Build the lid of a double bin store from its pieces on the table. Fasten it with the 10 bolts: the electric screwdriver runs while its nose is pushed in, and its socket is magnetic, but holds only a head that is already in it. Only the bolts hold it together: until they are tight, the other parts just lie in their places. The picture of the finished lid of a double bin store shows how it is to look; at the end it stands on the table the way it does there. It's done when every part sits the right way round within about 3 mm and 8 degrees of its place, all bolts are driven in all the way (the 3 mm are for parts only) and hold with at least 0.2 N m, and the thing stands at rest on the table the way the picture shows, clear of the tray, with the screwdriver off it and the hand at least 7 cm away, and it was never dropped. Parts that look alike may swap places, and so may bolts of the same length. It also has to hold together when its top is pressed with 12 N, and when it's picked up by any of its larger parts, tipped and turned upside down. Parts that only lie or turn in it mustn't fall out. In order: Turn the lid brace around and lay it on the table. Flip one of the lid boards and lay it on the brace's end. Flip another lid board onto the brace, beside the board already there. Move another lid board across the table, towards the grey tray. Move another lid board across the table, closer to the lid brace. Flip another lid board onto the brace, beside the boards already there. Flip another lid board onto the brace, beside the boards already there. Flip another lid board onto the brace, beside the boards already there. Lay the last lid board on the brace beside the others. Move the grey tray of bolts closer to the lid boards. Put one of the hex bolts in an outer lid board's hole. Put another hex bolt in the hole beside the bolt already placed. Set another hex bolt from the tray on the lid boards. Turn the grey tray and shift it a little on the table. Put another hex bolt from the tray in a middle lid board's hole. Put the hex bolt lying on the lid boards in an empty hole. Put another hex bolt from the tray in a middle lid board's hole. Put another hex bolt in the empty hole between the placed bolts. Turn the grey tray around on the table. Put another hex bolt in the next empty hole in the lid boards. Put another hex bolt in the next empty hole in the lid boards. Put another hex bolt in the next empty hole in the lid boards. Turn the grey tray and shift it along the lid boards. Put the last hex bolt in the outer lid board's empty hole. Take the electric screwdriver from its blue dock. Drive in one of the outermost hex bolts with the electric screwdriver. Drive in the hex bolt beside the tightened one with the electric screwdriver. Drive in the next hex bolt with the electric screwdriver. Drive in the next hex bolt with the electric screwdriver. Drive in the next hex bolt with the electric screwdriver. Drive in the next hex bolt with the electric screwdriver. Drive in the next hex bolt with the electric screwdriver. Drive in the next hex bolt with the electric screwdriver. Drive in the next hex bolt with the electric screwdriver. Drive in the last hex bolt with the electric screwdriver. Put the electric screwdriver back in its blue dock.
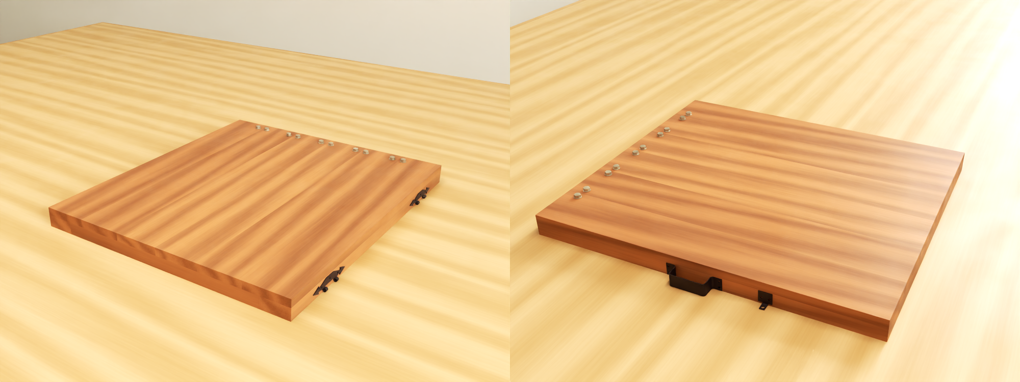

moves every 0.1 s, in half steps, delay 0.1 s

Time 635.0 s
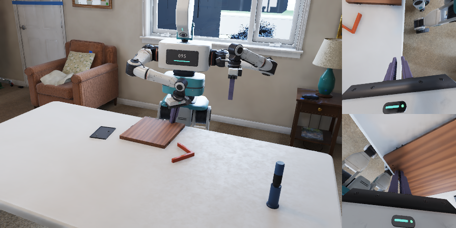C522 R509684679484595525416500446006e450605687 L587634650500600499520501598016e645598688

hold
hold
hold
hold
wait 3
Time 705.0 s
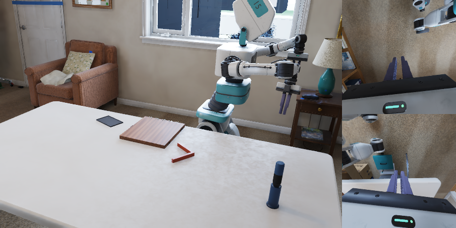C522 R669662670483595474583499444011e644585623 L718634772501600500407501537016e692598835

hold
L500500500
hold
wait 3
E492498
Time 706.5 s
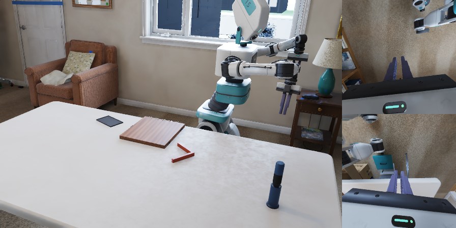C522 R670662670483595474583499444011e644585623 L718634771501600500407501537016e692598835

E381474
E410480
E445488
hold
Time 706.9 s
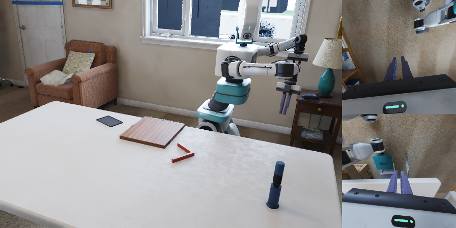C522 R670662670483595474583499444011e644585623 L718634771501600500407501537016e692598835

hold
hold
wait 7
R500500498500502500540
R496498484498506496540
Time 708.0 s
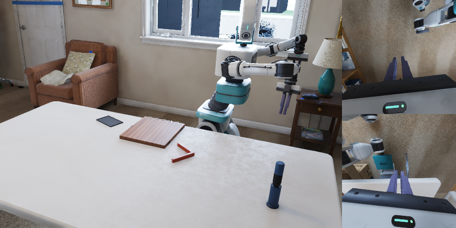C522 R670662670483595474583499444011e644585623 L718634771501600500407501537016e692598835

R490496467495514491540
R483494446494524485540
R477492428491532481540
R472492411489536479533
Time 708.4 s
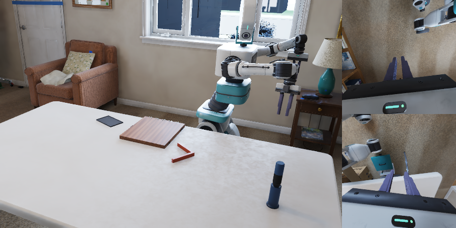C522 R667661661488595472574490433058e635584614 L718634771500600499407501537016e692598835

R469492399489540477500
R467492397487542477500
R467490399487542477500
R469488403487540477500e407502464
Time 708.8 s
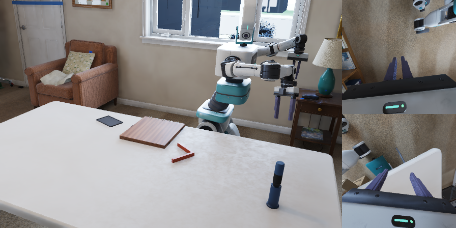C522 R661660642494594468551475418080e619584605 L718634771500600499407501537016e692598835

R470488407487538477500
R468490407487538477500
R465492404487540477500
R465492402487542475500
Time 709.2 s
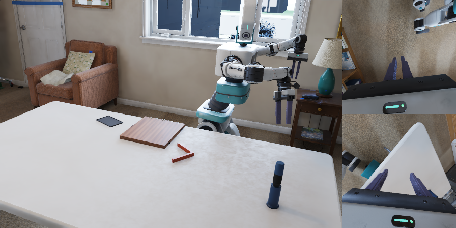C522 R653657618501591459514459410080e592587597 L718634771500600499407501537016e692598835

R467494401487542475500
R470494405487540477500
R470492409489538479500
R470490407489538477500
